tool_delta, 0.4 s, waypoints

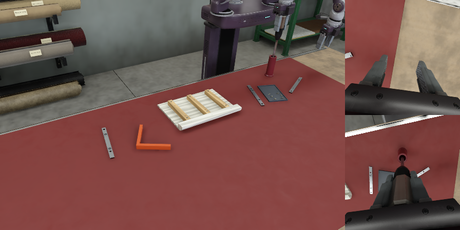R 546 515 1488, 0 100 0, 88 0 48, 33. L 839 641 1581, -7 99 12, 87 0 49, 60. Base. Camera 1543, 1 58 81, 100 -1 0

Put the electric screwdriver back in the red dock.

R501500542500500500467 L500500500 B500500500
